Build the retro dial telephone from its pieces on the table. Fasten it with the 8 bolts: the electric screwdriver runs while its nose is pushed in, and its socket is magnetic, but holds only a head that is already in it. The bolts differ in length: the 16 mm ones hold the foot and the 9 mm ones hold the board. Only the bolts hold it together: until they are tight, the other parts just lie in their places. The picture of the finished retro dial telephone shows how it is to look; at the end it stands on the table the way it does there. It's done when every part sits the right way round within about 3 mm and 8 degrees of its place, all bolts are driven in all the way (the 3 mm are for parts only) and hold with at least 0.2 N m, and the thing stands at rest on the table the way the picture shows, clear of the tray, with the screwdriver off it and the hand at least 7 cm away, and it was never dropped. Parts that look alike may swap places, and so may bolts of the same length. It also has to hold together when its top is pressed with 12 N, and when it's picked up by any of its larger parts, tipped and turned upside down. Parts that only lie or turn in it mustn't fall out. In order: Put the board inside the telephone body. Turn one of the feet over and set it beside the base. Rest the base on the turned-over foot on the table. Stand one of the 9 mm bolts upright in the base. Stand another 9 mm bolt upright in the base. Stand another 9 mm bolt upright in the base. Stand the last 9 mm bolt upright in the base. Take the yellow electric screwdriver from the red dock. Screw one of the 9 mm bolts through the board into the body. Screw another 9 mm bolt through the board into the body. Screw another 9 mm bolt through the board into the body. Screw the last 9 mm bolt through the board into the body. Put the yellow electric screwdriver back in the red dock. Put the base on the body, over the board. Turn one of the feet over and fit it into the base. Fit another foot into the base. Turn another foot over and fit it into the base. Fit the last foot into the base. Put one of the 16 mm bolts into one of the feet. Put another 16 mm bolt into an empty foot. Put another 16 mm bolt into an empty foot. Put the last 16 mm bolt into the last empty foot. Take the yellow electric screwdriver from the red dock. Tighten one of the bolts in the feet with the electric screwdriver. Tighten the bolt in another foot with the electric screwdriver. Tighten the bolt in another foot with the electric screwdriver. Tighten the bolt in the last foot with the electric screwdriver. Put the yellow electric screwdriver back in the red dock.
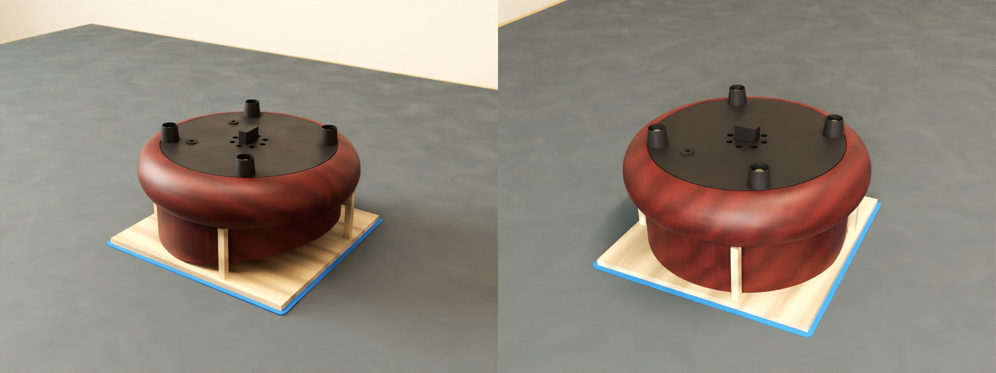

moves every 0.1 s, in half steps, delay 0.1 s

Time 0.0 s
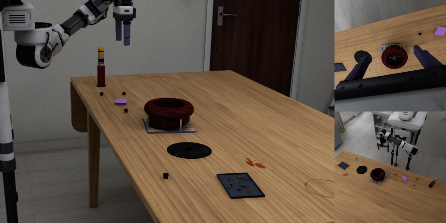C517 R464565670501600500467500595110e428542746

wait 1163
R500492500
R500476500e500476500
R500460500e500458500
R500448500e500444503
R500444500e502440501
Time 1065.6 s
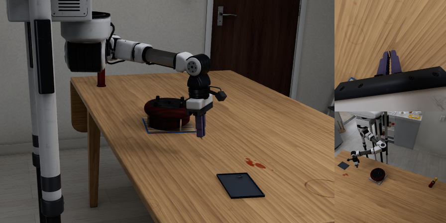C517 R531629613502600499454500411006e450562657

R443480596519510533500
R443478596521510531500
R443478596521508531500
R443474596519508530500
R442474598519510530500e494426489
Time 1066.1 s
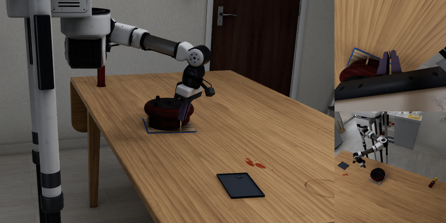C517 R515623638475595517446500416006e446548657

R442474601522510530500
R445472598522508530500
R447472592521508528500
R452480580517508523500
R462488562516506519500
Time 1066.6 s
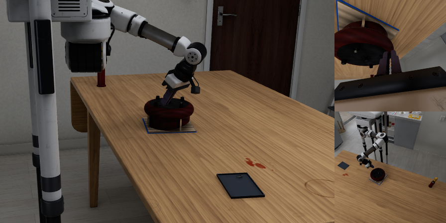C517 R500616663453581535440500420006e444534655

R476500540511504512500
R491514519
R498516506
hold
hold
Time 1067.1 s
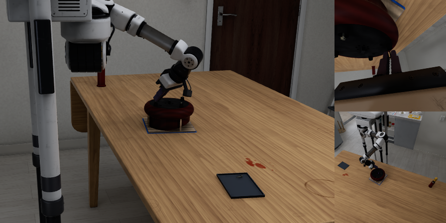C517 R496617671449575541438500422006e445534655

hold
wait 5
R500502500502500501500
hold
hold
hold
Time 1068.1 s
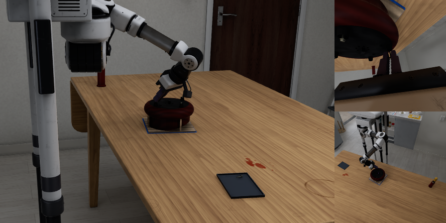C517 R496618671448575542438501422006e445534655

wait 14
R500500497
R500502497
hold
hold
hold
hold
hold
hold
hold
hold
R498502499
R498504499
R500508500
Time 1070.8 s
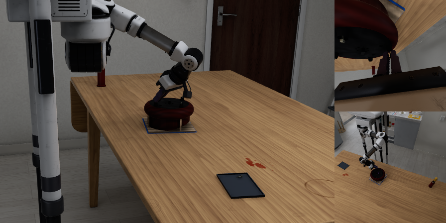C517 R496618670448575542438501422006e445534655

R500510500
hold
R499504502
R499504502
R500504500
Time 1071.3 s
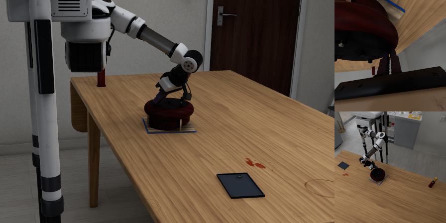C517 R495620670449575542438501422006e445535655

R500500500
hold
hold
hold
hold
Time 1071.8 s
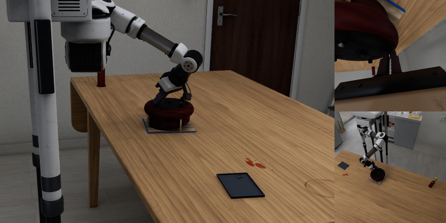C517 R495620670449575542438501422006e445535655

hold
hold
hold
hold
hold
R498502499
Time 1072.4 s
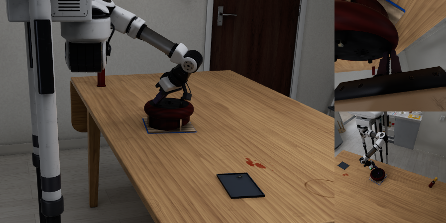C517 R495620670448575542438501422006e445535655

hold
R497504497
R500502497
R501502498
R503502500
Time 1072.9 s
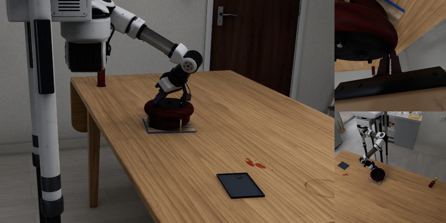C517 R495620670448575542438501422006e445535655

R504502501
R503502503
hold
R500502503
R497502503
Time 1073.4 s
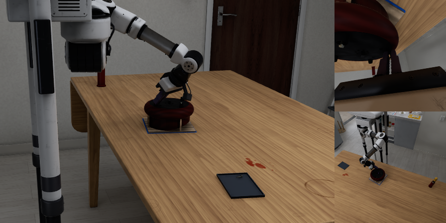C517 R496620670448575542438501422006e446535655

R496502502
R494502500
R496502499
R498502499
hold
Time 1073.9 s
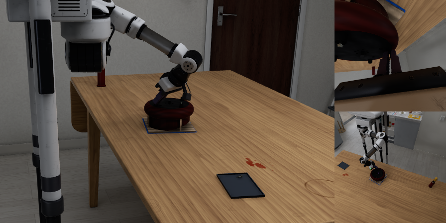C517 R495620670449575542437501422006e445535655

hold
R500502500
hold
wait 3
Re530440484
hold
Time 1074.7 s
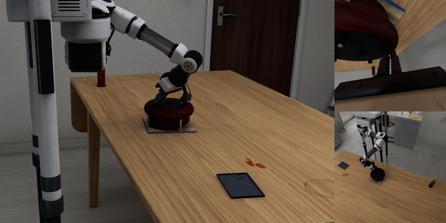C517 R495620670448575542438501422006e448531654

hold
R500502500
R497502500498500499500
hold
R497502497
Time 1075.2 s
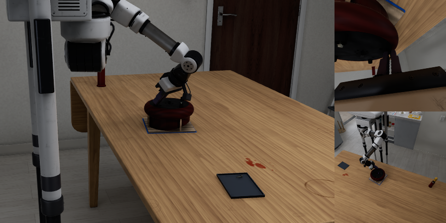C517 R495620670449575542437501422006e449527653

R498502496
R500502497
R504502498
R506502500
R506502502
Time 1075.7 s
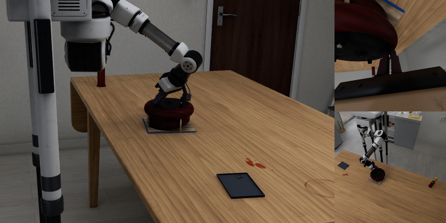C517 R495620670448575542438500422006e450528653

R503500505
R500500506
R498500506
R495500503
R493502499
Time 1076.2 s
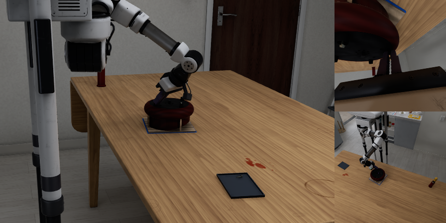C517 R496620671449575541438501422006e449528653

R495502496
R498504496
R500504497
hold
R501502498
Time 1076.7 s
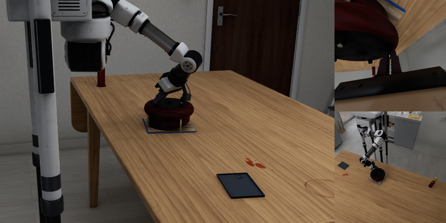C517 R495620670449575542437501422006e449527653

hold
hold
hold
hold
Re523464486
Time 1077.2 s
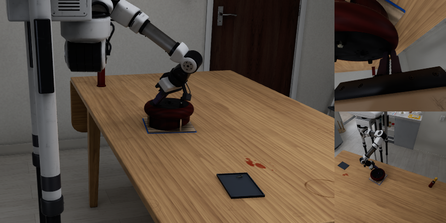C517 R495620670449575542437501422006e449528653

hold
hold
hold
R502502501e496510505
hold
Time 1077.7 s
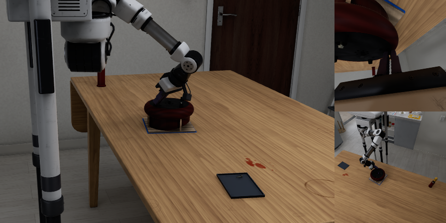C517 R496620670449575542437500422006e452524651

R502504501e496512505
hold
hold
hold
hold
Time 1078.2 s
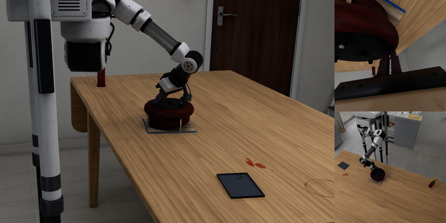C517 R496620670448575542438501422006e452525652

hold
hold
hold
R501502498e495508503
R501500498500500500514e489512504
R500498500500500500505
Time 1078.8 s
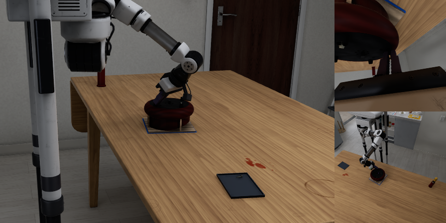C517 R496620670449575542438501422006e451526652

hold
hold
R500500500
hold
hold
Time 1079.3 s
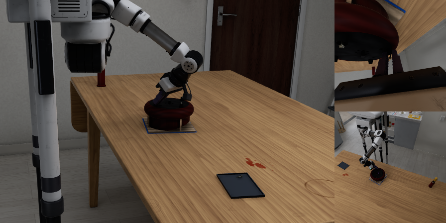C517 R496620670448575542438501422011e450526652

hold
hold
hold
hold
hold
hold
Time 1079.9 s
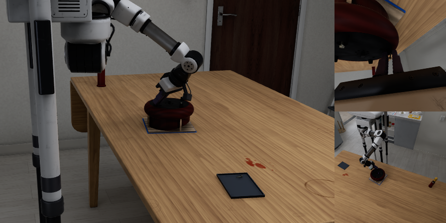C517 R496620670448575542438501422011e450526652

hold
hold
hold
hold
hold
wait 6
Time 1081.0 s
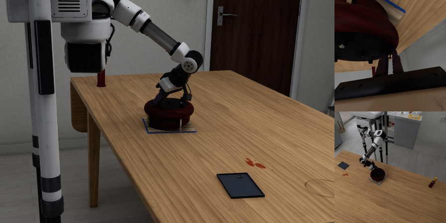C517 R496620670448575542438501422011e450526652

hold
hold
hold
hold
hold
hold
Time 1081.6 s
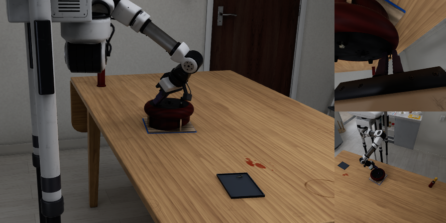C517 R496620670448575542438501422011e450526652

hold
hold
hold
hold
hold
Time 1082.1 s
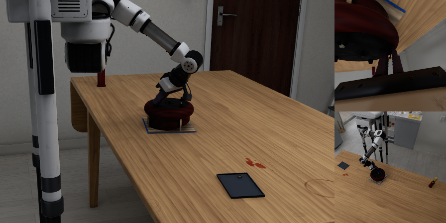C517 R496620670448575542438501422011e450526652

hold
hold
hold
hold
hold
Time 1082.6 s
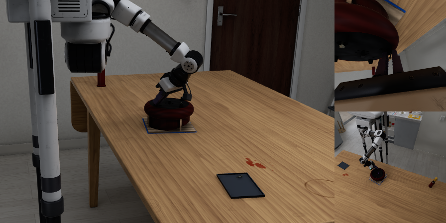C517 R496620670448575542438501422011e450526652

hold
hold
hold
hold
hold
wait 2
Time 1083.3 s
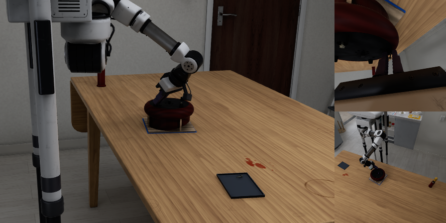C517 R496620670448575542438501422011e450526652

hold
hold
hold
hold
hold
hold
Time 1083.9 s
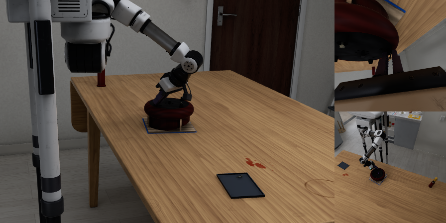C517 R496620670448575542438501422011e450526652

hold
hold
hold
hold
hold
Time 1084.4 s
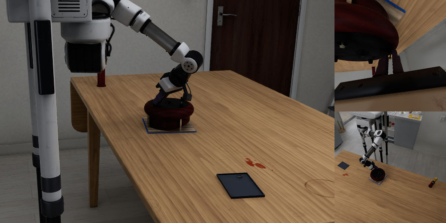C517 R496620670448575542438501422011e450526652

hold
hold
hold
hold
hold
hold
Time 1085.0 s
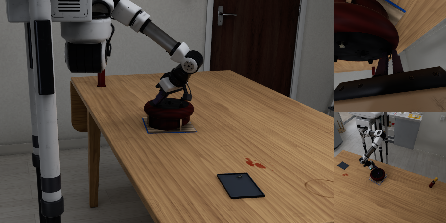C517 R496620670448575542438501422011e450526652

hold
hold
hold
hold
hold
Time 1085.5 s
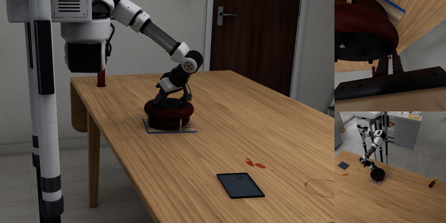C517 R496620670448575542438501422011e450526652

hold
hold
hold
hold
hold
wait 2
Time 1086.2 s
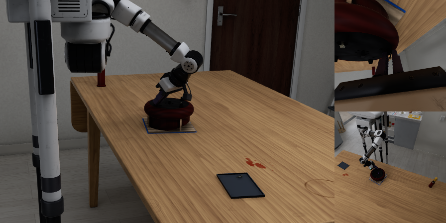C517 R496620670448575542438501422011e450526652

hold
hold
hold
hold
hold
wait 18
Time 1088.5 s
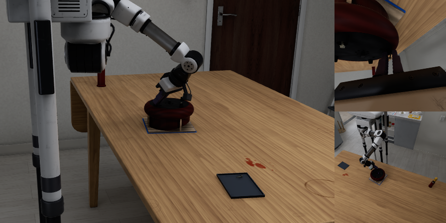C517 R496620670448575542438501422011e450526652

hold
hold
hold
hold
hold
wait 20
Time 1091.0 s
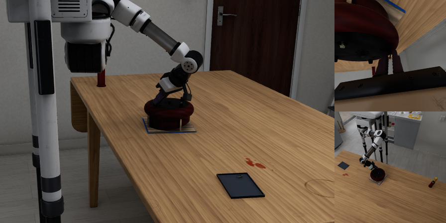C517 R496620670448575542438501422011e450526652

hold
hold
hold
hold
hold
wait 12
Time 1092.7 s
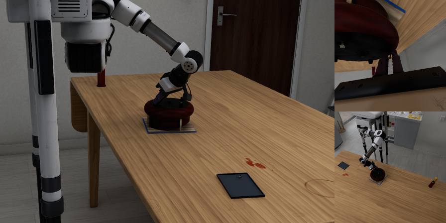C517 R496620670448575542438501422011e450526652

hold
hold
hold
hold
hold
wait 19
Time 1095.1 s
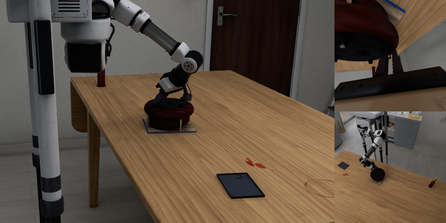C517 R496620670448575542438501422011e450526652

hold
hold
hold
hold
hold
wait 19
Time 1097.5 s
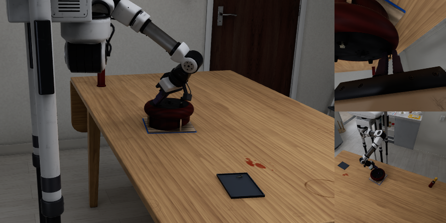C517 R496620670448575542438501422011e450526652

hold
hold
hold
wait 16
R500498500500500500495
hold
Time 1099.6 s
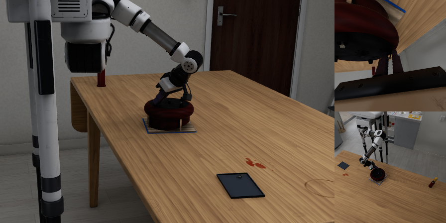C517 R496620670448575542438501422011e450526652

hold
hold
hold
hold
hold
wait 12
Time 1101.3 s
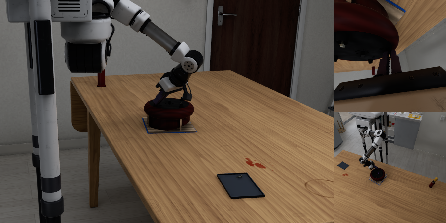C517 R496620670448575542438501422006e450526652

hold
hold
hold
hold
hold
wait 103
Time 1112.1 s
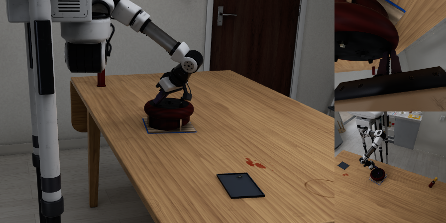C517 R496620670448575542438501422006e450526652

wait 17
R500498500
R502496501
hold
R503500503
R502500501
hold
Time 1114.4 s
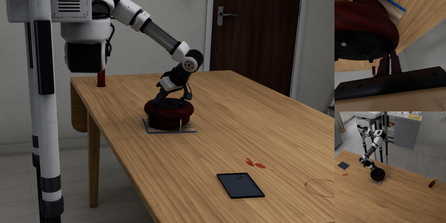C517 R496619670448575542438501422006e451526652

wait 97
R500502500
R500504500
R500504500
R500504500
R500504500
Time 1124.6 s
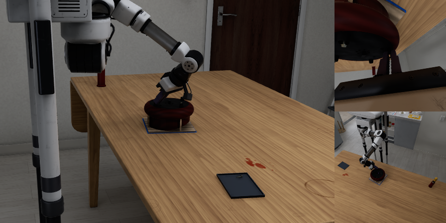C517 R496620670448575542438501422006e451526652

hold
hold
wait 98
R500500500500500500505
hold
hold
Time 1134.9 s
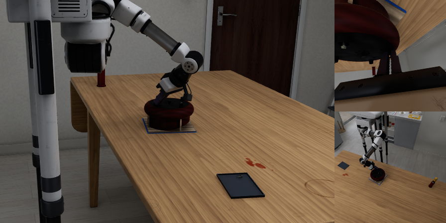C517 R496620670448575542438501422012e451527652

hold
hold
hold
hold
hold
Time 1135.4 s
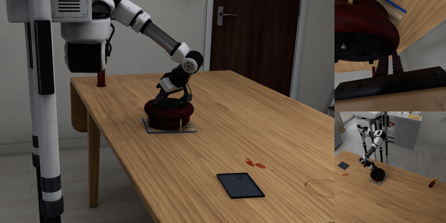C517 R496620670448575542438501422011e451527652

hold
hold
hold
hold
hold
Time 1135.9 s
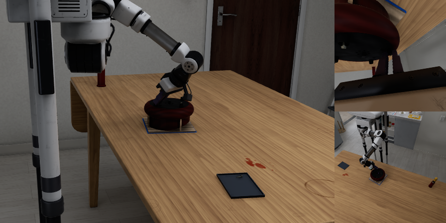C517 R496620670448575542438501422011e451527652

hold
hold
hold
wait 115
R500498500
R500488500
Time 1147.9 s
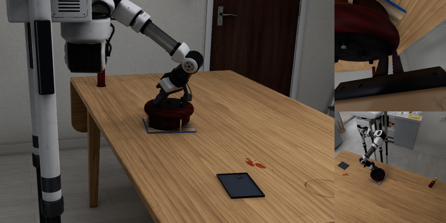C517 R496620670448575542438501422011e451527652

R504480495
R514480478500494500500
R528486455500486500500
R539500433502480501500
R545514417500476503504
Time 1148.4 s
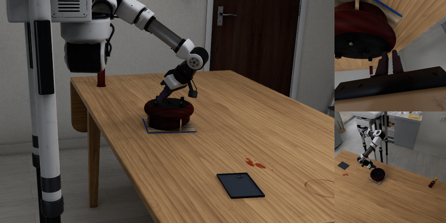C517 R501617662445575537445501417011e457526652

R550518408502474504500
R553518408502474504500e576542497
R554516407500474503500
R554516407500474503500e584522480
R554518407500474503497e587510470
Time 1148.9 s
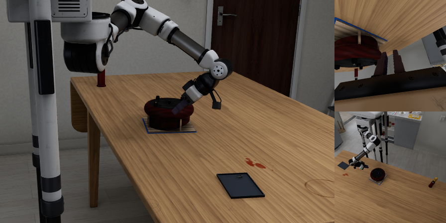C517 R516621637435573524466500406015e478535650

R553520408502474501500
R553520408502474501500
R556516408500474503500
R555516405500474503500
R552518403500476503500
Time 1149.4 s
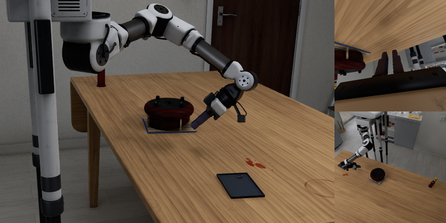C517 R531626613430571508490501401012e498543641

R553518405499476502500
R553518408499474502500
R554518410499474502500
R556518408500474503500
R556516408500474503500
